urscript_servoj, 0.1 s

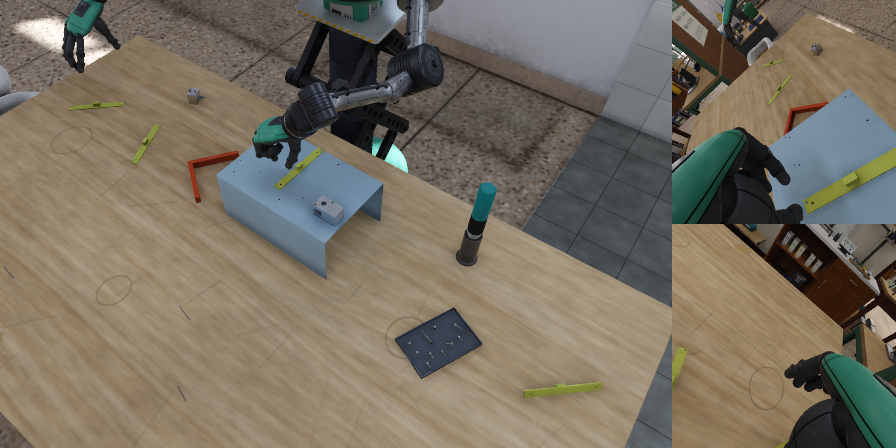R joints 33 48 -7 99 46 -81 11, 557 -380 200, 0 0 -100, 100 0 0, 96, tips 15 -12 123, 21 106 124, 4 102 125, -12 105 122, -28 104 102. L joints 61 32 -24 67 79 -100 -71, 572 240 210, 4 -1 -100, -3 100 -1, 11, tips 15 -28 124, 15 -65 125, 6 -43 74, -10 -40 66, -21 -39 59. Torso joints 265. Base. Camera 1152 817 1013, -50 -37 -78, -60 80 -1
servoj([0.5730, 0.8439, -0.1236, 1.7256, 0.7970, -1.4145, 0.2001]) # right
rq_move(0) # right
set_thumb([0.015, -0.012, 0.123]) # right
set_index([0.021, 0.106, 0.124]) # right
set_middle([0.004, 0.102, 0.125]) # right
set_ring([-0.012, 0.105, 0.122]) # right
set_little([-0.028, 0.104, 0.102]) # right
servoj([1.0602, 0.5589, -0.4270, 1.1673, 1.3781, -1.7495, -1.2382]) # left
rq_move(226) # left
set_thumb([0.015, -0.028, 0.124]) # left
set_index([0.015, -0.065, 0.125]) # left
set_middle([0.006, -0.043, 0.074]) # left
set_ring([-0.010, -0.040, 0.066]) # left
set_little([-0.021, -0.039, 0.059]) # left
set_torso([0.265])
set_base([0.000, 0.000, 0.0000])

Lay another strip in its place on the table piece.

rq_move(56) # right
set_index([0.016, 0.106, 0.124]) # right
set_middle([0.005, 0.047, 0.090]) # right
set_ring([-0.010, 0.042, 0.093]) # right
set_little([-0.023, 0.052, 0.100]) # right
rq_move(225) # left
